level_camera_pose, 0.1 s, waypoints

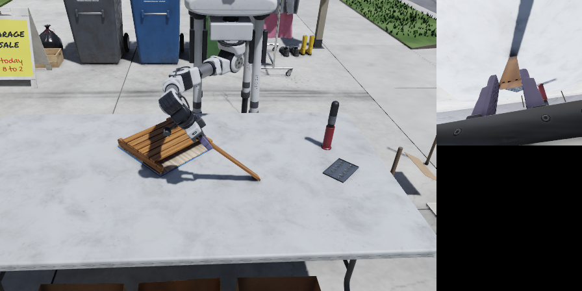R -22 759 1182, 55 82 16, -28 0 96, 32. Base. Camera 1727, 1 54 84, 100 -2 0
R494690545555582516472500596032 B500500500

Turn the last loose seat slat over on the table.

R487697543544589513473499596020 B501499499
